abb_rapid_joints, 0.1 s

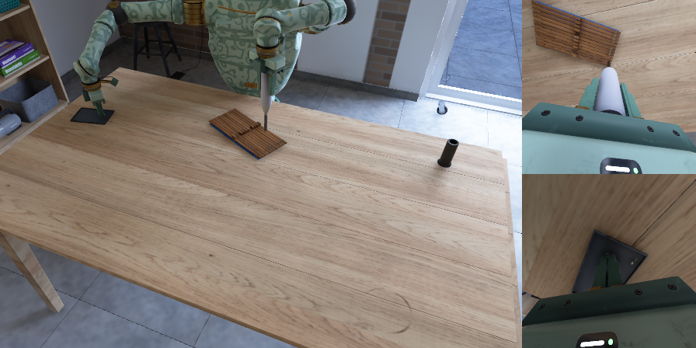R joints 111 81 -117 83 117 -83 76, 451 -570 15, -1 -1 -100, 77 63 -1, 1. L joints 134 23 -108 79 153 -110 52, 570 131 274, 0 0 -100, 57 82 -1, 36. Torso joints 211. Base. Camera 1688 298 948, -72 -12 -68, -17 99 1
T_ROB_R: MoveAbsJ [111.0,81.5,-117.5,83.5,117.2,-82.9,75.8], vmax, fine, tool0;
T_ROB_R: g_MoveTo 1.3;
T_ROB_L: MoveAbsJ [134.3,23.4,-108.5,79.3,153.4,-109.6,52.2], vmax, fine, tool0;
T_ROB_L: g_MoveTo 36.0;
Set_torso [210.7];
Set_base [0.0,0.0,0.0];

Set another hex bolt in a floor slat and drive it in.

T_ROB_R: MoveAbsJ [111.0,81.5,-117.5,83.4,117.3,-83.0,75.7], vmax, fine, tool0;
T_ROB_R: g_MoveTo 0.0;
T_ROB_L: MoveAbsJ [134.4,23.4,-108.5,79.3,153.5,-109.7,52.2], vmax, fine, tool0;
T_ROB_L: g_MoveTo 26.0;
Set_base [0.0,-0.1,0.0];
